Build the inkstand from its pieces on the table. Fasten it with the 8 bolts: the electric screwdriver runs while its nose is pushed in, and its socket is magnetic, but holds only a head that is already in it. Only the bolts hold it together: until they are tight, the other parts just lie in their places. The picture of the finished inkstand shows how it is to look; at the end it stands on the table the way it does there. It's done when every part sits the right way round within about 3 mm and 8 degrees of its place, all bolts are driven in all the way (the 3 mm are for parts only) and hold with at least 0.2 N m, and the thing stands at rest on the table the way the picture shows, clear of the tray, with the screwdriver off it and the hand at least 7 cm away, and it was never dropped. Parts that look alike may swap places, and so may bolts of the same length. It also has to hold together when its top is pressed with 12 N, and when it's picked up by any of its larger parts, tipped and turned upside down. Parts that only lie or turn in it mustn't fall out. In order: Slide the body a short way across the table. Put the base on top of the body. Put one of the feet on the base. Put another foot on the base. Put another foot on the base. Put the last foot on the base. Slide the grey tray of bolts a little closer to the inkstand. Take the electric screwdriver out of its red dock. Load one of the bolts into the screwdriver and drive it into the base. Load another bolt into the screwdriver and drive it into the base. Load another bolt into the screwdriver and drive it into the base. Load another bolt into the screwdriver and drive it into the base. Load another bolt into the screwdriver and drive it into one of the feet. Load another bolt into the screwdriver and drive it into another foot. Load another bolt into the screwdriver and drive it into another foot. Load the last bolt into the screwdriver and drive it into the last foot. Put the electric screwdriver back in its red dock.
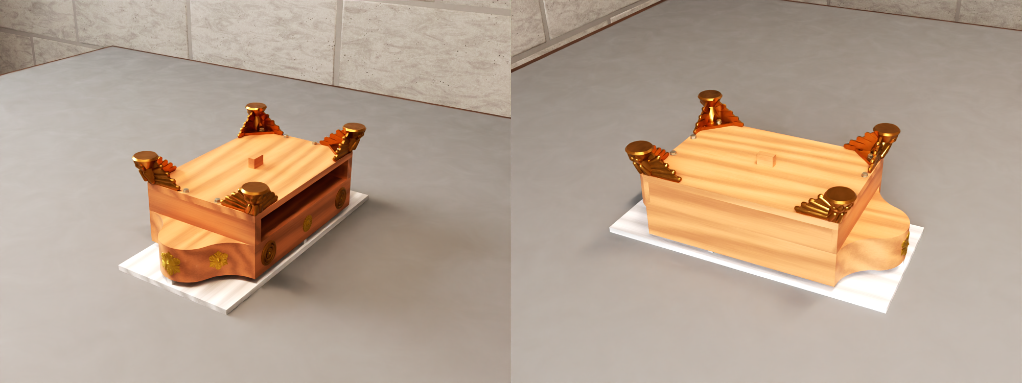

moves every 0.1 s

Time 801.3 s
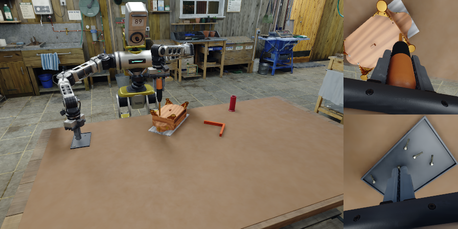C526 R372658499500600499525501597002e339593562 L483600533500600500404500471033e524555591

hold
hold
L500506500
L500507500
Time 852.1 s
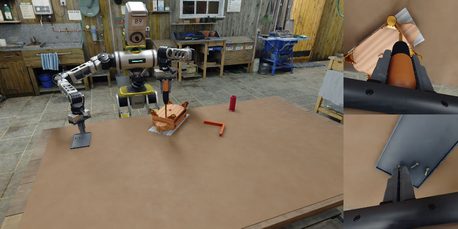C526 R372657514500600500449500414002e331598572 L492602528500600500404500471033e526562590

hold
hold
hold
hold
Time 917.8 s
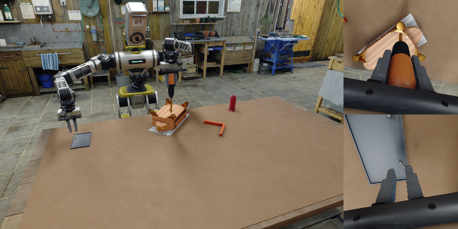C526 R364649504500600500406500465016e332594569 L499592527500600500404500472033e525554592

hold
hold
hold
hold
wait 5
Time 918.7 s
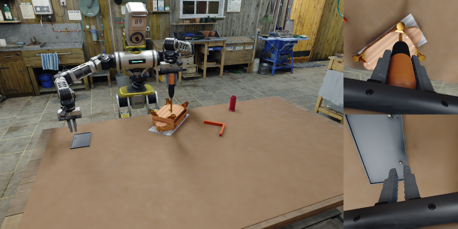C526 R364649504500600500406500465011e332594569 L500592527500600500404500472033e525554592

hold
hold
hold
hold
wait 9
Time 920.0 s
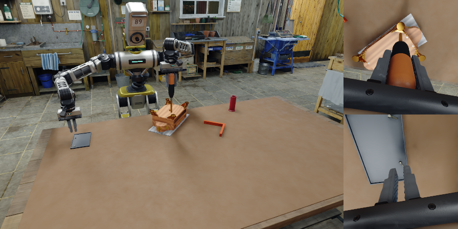C526 R364649504500600500406500465011e332594569 L500592527500600500404500472033e525554592

hold
hold
hold
hold
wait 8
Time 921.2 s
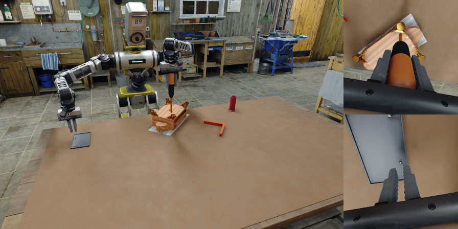C526 R364649504500600500406500465011e332594569 L500592527500600500404500472033e525554592

hold
hold
hold
hold
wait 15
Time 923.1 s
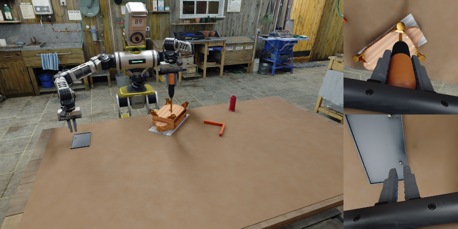C526 R364649504500600500406500465011e332594569 L500592527500600500404500472033e525554592

hold
hold
hold
hold
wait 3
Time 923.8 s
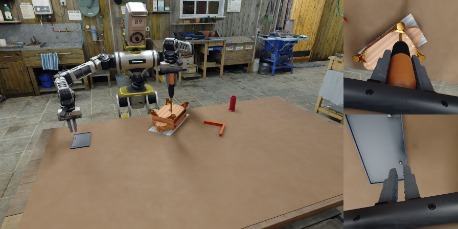C526 R364649504500600500406500465011e332594569 L500592527500600500404500472033e525554592

hold
hold
hold
hold
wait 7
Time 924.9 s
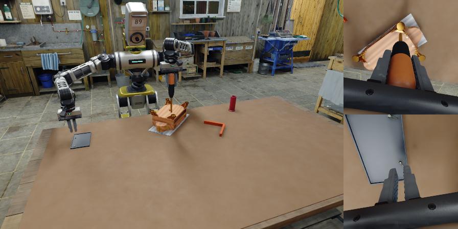C526 R364649504500600500406500465011e332594569 L500592527500600500404500472033e525554592

hold
hold
hold
hold
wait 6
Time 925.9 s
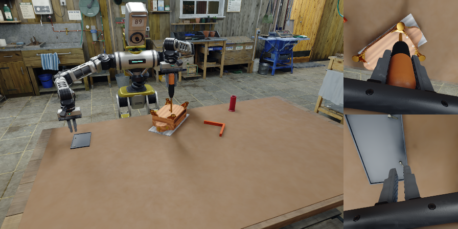C526 R364649504500600500406500465011e332594569 L500592527500600500404500472033e525554592

hold
hold
hold
hold
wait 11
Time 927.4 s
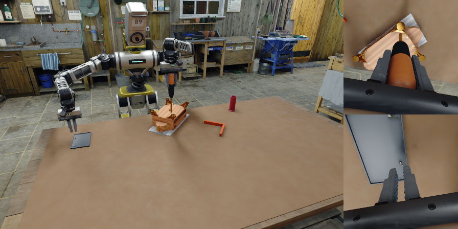C526 R364649504500600500406500465011e332594569 L500592527500600500404500472033e525554592

hold
hold
R500501500 L500499500
R500505500500502500500 L501500500
R500509500500503500500 L501501499
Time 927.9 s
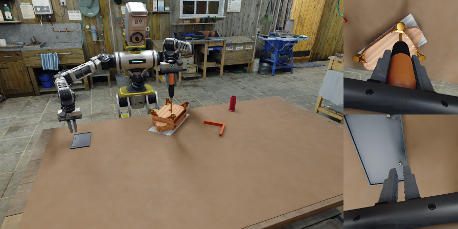C526 R364650504500600500406500467011e332595569 L500592526500600500404500472033e525554592

R500513500500504500500 L501504498
R500515501500505500500 L500506498
R499516501500505500500 L500506499
R499515500500504500500 L500505500
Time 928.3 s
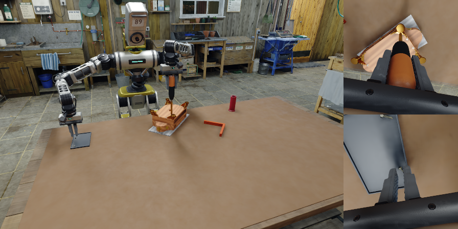C526 R364657505500600500404500473011e332597569 L500595526500600500404500472033e525556591

R501511500 L501505500
R503507501 L500504500
R504504502 L500503500
R506501503 L500502500
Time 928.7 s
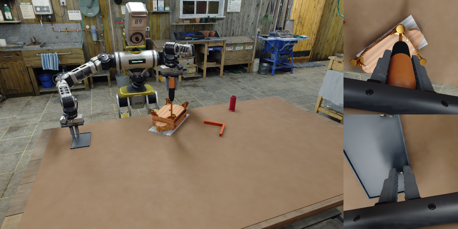C526 R365660505500600500403500474011e333598569 L500597526500600500404500471033e526557591

R508499502 L500502501
R509499502
R509497502 L500500500
R507494502 L499500499
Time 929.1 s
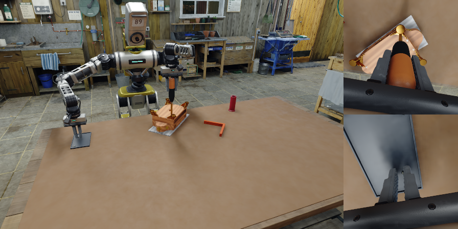C526 R369659506499600500403499474011e334598569 L500598526500600500404500471033e526557592

R505489501 L500501499
R503485500
R501482501 L501499501
R500482501
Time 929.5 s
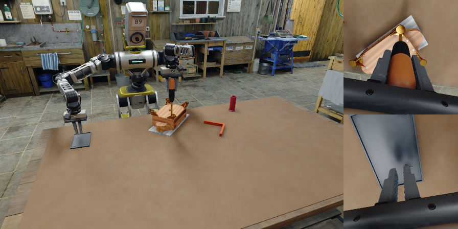C526 R370652506500600500403499474011e334597568 L500598526500600500404500472033e526557591

R500487502
R500492501 L499499501
hold
L500498500
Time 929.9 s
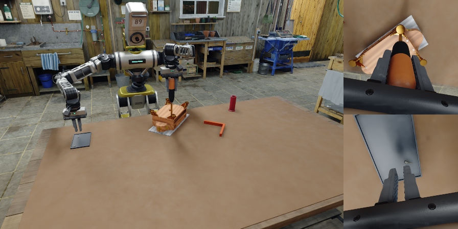C526 R370649507500600500403499474011e333595568 L500598526500600500404500472033e526557592

hold
hold
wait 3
L500500500
L500502500
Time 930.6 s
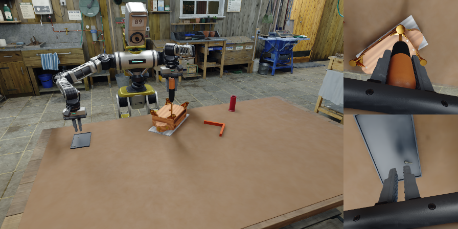C526 R370649507500600500403500474011e333595568 L500598526500600500404500472033e526557591

L500505500
L500506500
L500507500
L500507500
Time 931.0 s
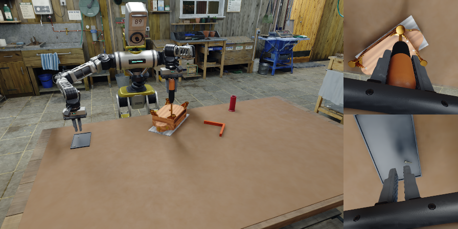C526 R370649507500600500403500474011e333595568 L500599526500600500404500472033e527558591

L500506500
R500500500 L500506500
L500507500
L500507500
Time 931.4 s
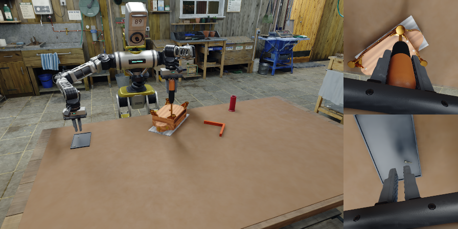C526 R370649507500600500403500474011e333595568 L500600526500600499404500471033e527558592

hold
L500508500
hold
hold
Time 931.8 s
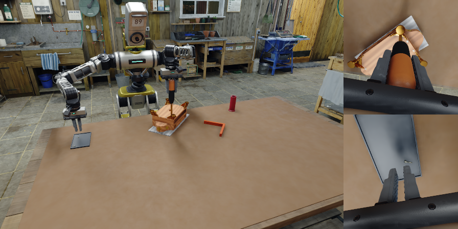C526 R370649507500600500403500474011e333595568 L500600526500600499404500471033e527558592

hold
L501508499
hold
L500508500
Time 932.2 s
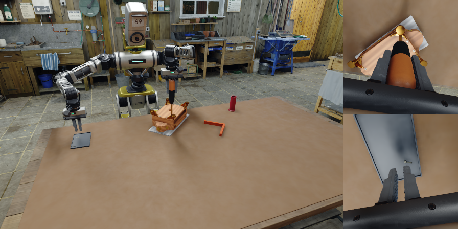C526 R370649507500600500403500474011e333595568 L500600526500600500404500471033e527559592

L500508500
hold
hold
hold
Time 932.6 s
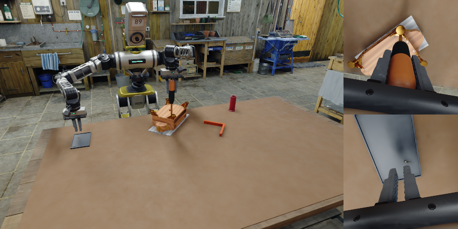C526 R370649507500600500403500474011e333595568 L500600526500600499404500471033e527559592

L500508500
hold
hold
hold
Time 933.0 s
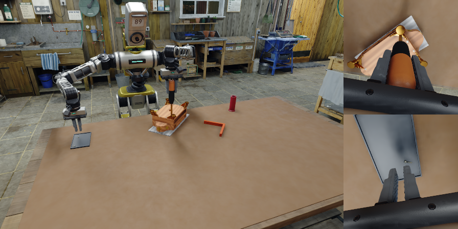C526 R370649507500600500403500474011e333595568 L500600526500600499404500472033e527559592

L500508499
hold
hold
hold
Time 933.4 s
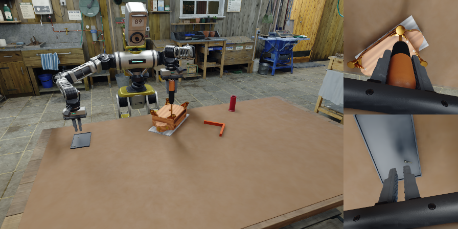C526 R370649507500600500403500474011e333595568 L500601526500600500404500471033e527559591

L500508500
hold
hold
hold
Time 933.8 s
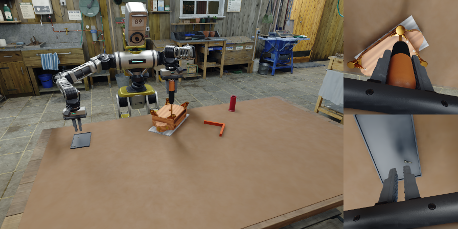C526 R370649507500600500403500474011e333595568 L500601526500600499404500471033e527559592

hold
hold
L500508500
hold
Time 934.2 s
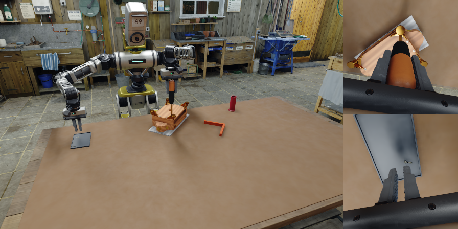C526 R370649507500600500403500474011e333595568 L500601526500600499404500471033e527559592

hold
hold
L501508499
hold
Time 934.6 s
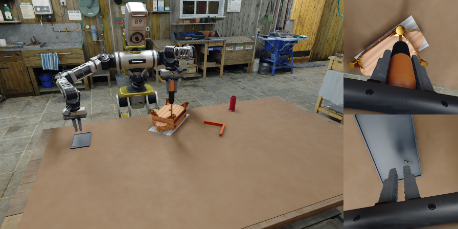C526 R370649507500600500403500474011e333595568 L500601526500600499404500472033e527559592

hold
hold
L500508500
hold
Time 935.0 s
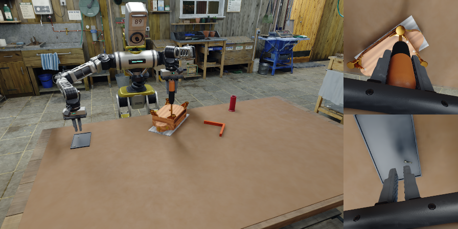C526 R370649507500600500403500474011e333595568 L500601526500600500404500471033e527559591

hold
hold
hold
hold
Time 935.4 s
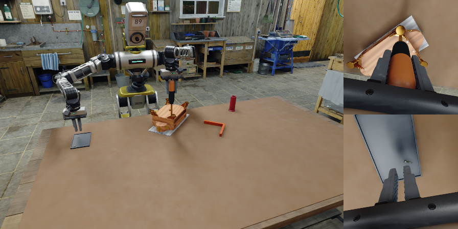C526 R370649507500600500403500474011e333595568 L500601526500600499404500471033e527559592

hold
Le502518497
hold
hold
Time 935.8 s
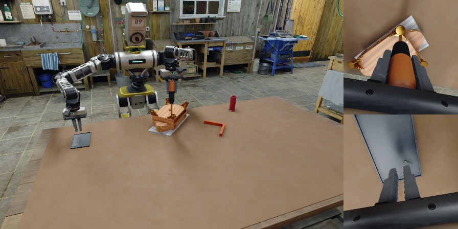C526 R370649507500600500403500474011e333595568 L500601526500600499404500471033e527563591

hold
hold
hold
hold
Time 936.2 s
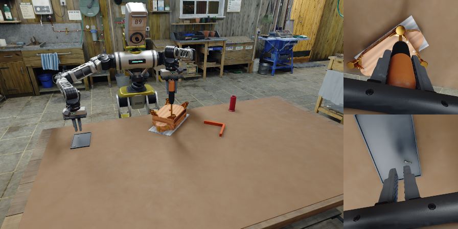C526 R370649507500600500403500474011e333595568 L500601526500600499404500471033e527563591

hold
hold
hold
hold
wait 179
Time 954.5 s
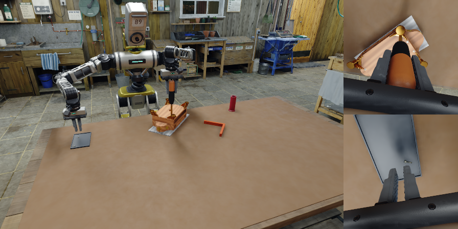C526 R370649507500600500403500474011e333595568 L500601526500600499404500471033e527563591

hold
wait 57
R500501500500497500500 L500506499
R499501499500493500500 L501505500
R498501499500487500500 L500500500
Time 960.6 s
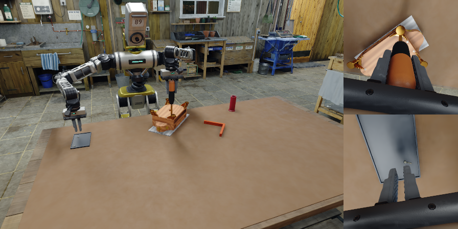C526 R370649507500600500406500467011e333595569 L500601526500600499404500471033e527563591

R497500500500480500500 L500493500
R495500501500472500500 L499484500
R494500501500465500500 L499472501
R493501501500462500500 L494466504e492479501
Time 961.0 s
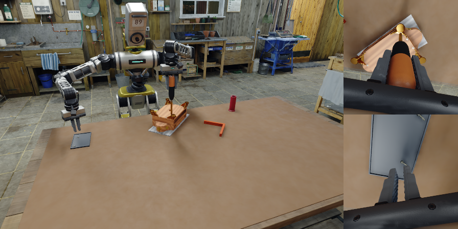C526 R368649507500600499429499429011e332595569 L500593526500600500404500471033e525559590

R493502500500462500500 L487470506e492477503
R494503500500465500500 L477478510e493479504
R495502500500471500500 L468487514e493483504
R496501499500478499500 L461494518
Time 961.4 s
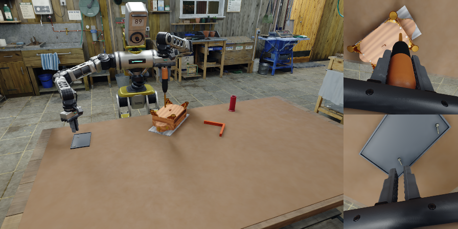C526 R365650507500600499470499405011e331593570 L489585531500600500404500471033e522551592

R497500499500485499500 L457497522
R498500500500492500500 L454499522
L453501521
L453502518
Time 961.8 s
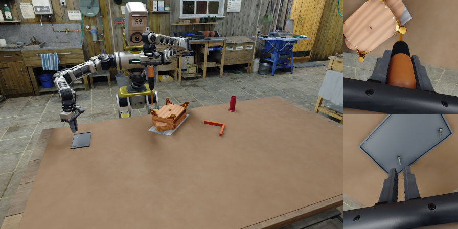C526 R365650507500600500480500402011e330593571 L469585540500600500404500471033e518548591

L453500516
L457498515
L463498514
L472499512
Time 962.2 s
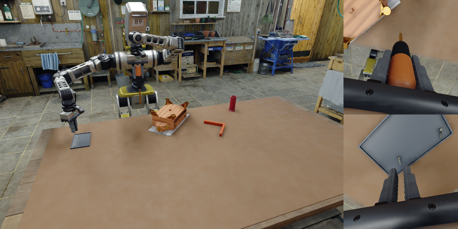C526 R365650507500600500480500402011e330593571 L451585546500600500404500472033e509546588

L481499509
L489499505
hold
hold
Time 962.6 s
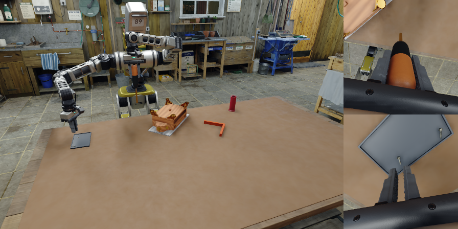C526 R365650507500600500480500402011e330593571 L447585548500600500404500472033e506546588

hold
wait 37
R500501500500500501500
R500503500501500504500
R499506500502500507503
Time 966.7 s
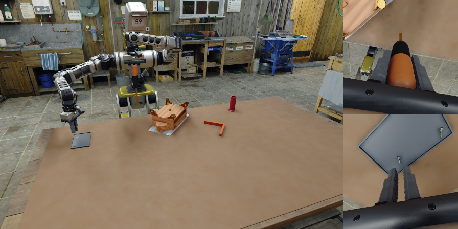C526 R365651507498600500480500402011e331594570 L447585548500600500404500472033e506546588

R499509500502500511500
R499511500502500514495
R500513500503500514500
R499512499502500511500
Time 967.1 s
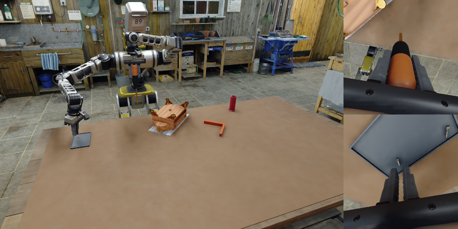C526 R364655507480598504480500402009e337596565 L448585548500600500404500472033e506546588

R500511500501500507500
R500508501
R500506501500500501500
R499503501
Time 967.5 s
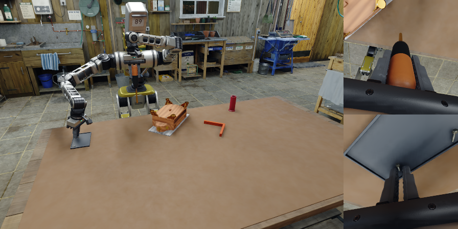C526 R364659507473596505479499402009e339598564 L448585548500600500404500472033e506546588

hold
R500500500
R500500500500500500503
R500500500500500500503
R500500500500500500503
R500500500500500500503
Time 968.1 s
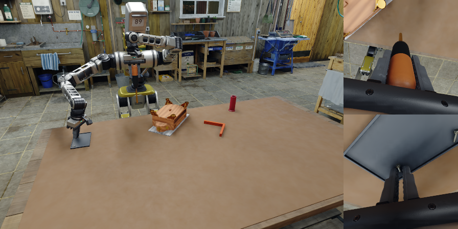C526 R364660507473596505479499402012e339598564 L448585548500600500404500472033e506546588

R500500500500500500503
R500500500500500500495
hold
hold
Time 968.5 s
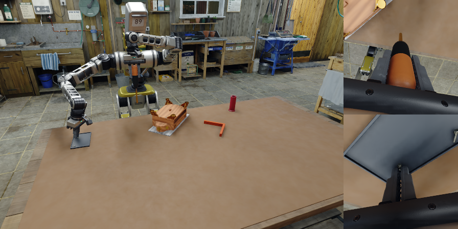C526 R364660507473596505480499402003e339598564 L448585548500600500404500472033e506546588

hold
hold
hold
R501500500
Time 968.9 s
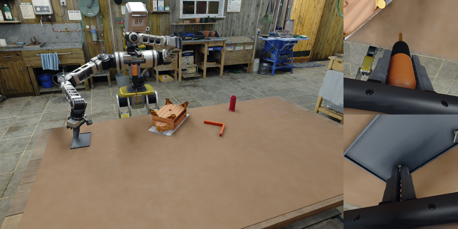C526 R364660507473596505480499402003e339598564 L448585548500600500404500472033e506546588

R503500500500500499500
R503500500499500495500
R503500499498500490500
R502500499498500488500
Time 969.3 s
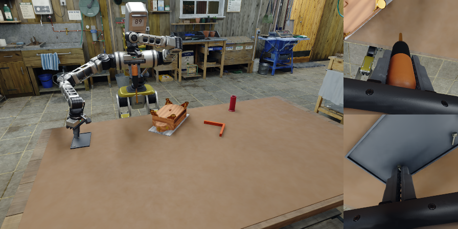C526 R365660506483598503479500402003e338598565 L447585548500600500404500472033e506546588

R503501500498500488500
R502502500497500488500
R501502500497500489500
R501501500498500493500
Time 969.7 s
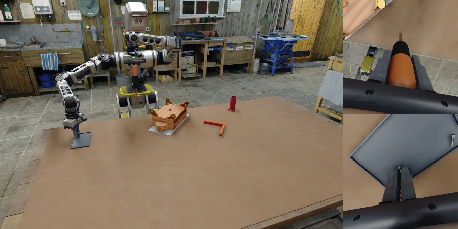C526 R366660506499600499479499402003e333597569 L447585548500600500404500472033e506546588

hold
hold
R500500500500500500495
hold
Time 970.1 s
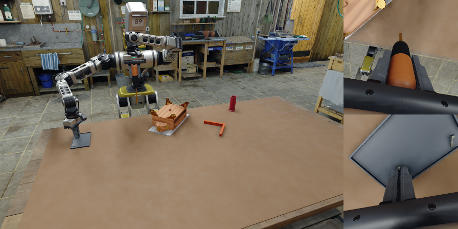C526 R366660506500600499479499402002e332597570 L448585548500600500404500472033e506546588

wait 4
R500499500
hold
R500498500
R499495500
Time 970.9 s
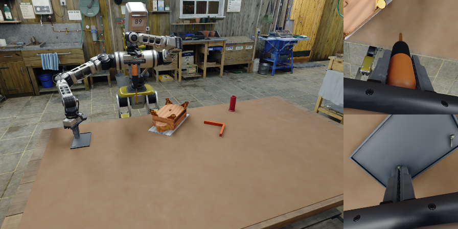C526 R366660506500600499479499402002e332597570 L448585548500600500404500472033e506546588

R500493500
R500494500
R500496500501500500500
hold
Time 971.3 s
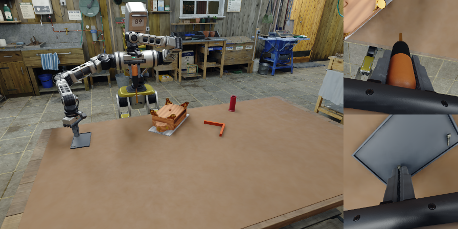C526 R366658506500600499479499402002e332596570 L448585548500600500404500472033e506546588

R500499500
hold
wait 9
R500498500
R500493500
